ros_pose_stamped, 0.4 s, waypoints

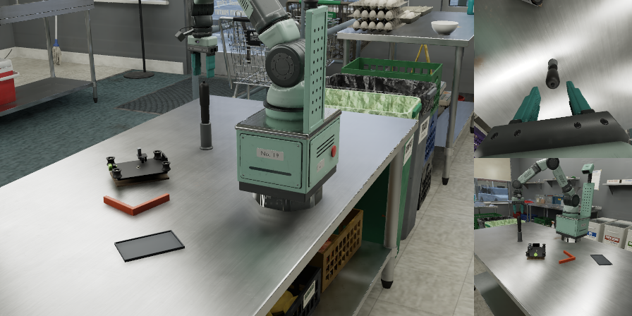R 425 -264 269, 0 0 -100, 97 -23 0, 52. Camera -629 1469 713, 44 -83 -35, -88 -47 -2
pose: {position: {x: 0.4251, y: -0.2644, z: 0.2686}, orientation: {x: -0.784, y: -0.620, z: 0.000, w: 0.001}}
gripper: {position: 0.0522}

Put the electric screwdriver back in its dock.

finished: true
